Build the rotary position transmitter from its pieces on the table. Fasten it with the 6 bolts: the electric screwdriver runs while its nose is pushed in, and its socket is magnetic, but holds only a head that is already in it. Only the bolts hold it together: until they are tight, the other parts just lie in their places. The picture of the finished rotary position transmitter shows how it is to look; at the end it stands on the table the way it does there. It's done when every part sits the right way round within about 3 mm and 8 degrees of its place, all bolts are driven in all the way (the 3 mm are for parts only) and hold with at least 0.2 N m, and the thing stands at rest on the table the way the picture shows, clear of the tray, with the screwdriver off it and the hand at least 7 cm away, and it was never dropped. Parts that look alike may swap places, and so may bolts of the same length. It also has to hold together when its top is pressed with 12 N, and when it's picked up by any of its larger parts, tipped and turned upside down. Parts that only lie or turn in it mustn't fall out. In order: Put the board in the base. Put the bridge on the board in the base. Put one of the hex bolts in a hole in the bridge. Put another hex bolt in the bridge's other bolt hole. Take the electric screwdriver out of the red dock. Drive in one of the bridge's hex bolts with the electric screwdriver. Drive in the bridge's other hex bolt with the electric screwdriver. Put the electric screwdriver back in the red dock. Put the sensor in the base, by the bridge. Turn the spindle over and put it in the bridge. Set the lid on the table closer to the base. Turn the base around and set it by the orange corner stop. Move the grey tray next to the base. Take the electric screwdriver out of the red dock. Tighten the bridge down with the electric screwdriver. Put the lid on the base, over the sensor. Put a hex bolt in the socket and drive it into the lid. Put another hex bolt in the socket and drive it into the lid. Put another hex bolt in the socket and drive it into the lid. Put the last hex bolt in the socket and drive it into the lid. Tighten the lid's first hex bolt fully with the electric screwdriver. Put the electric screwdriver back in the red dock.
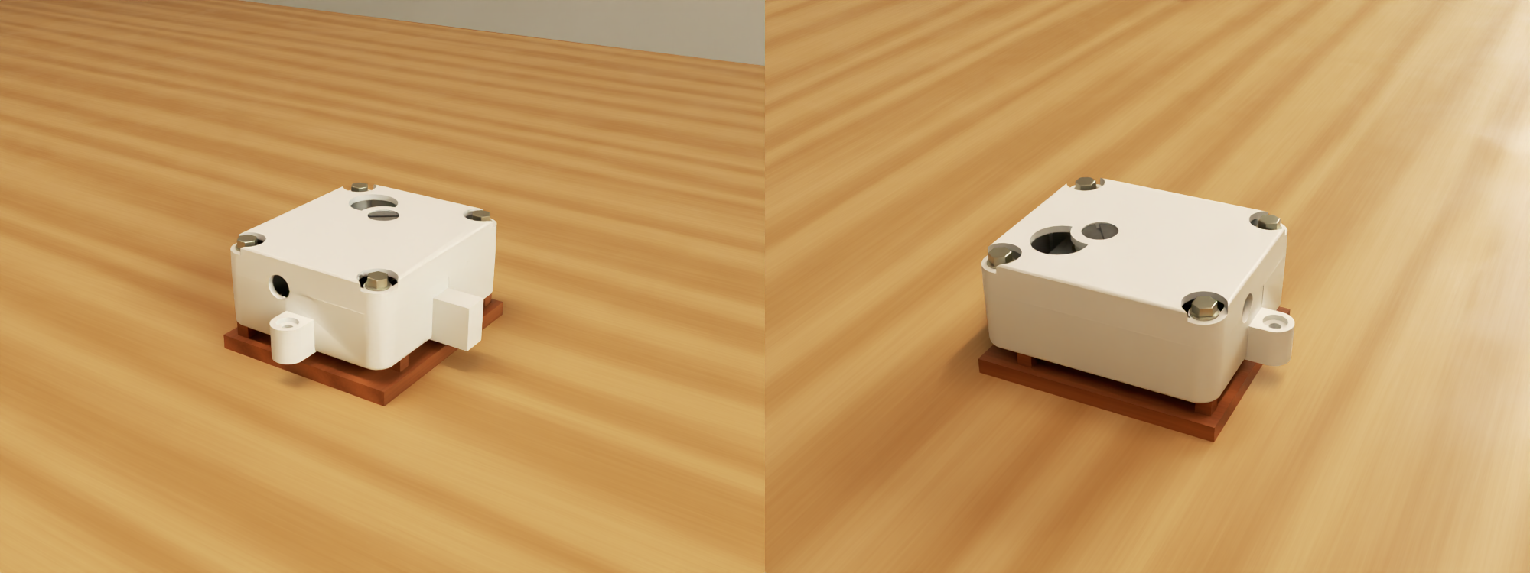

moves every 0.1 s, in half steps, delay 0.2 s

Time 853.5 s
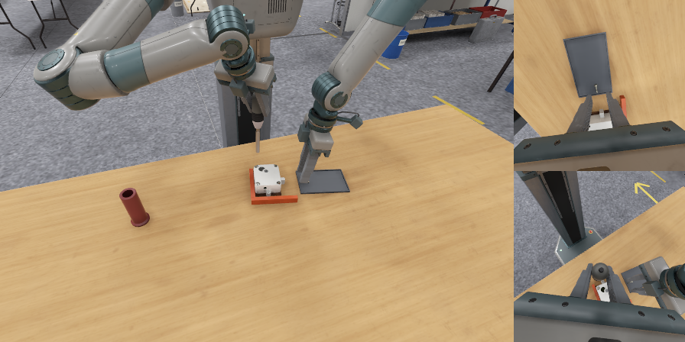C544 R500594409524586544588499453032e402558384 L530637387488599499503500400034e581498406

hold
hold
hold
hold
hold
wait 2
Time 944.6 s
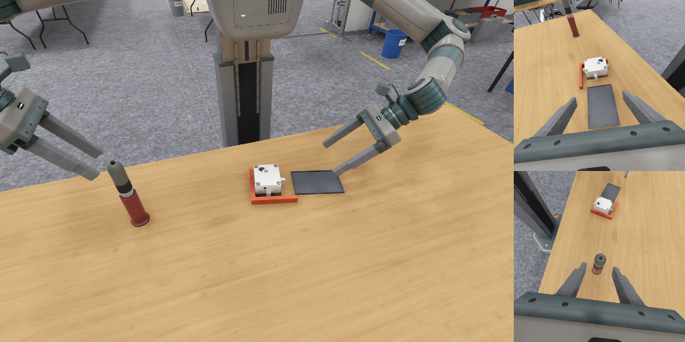C544 R411594356549586514529499404062e348528426 L549621390428569498497500600110e643564462

done
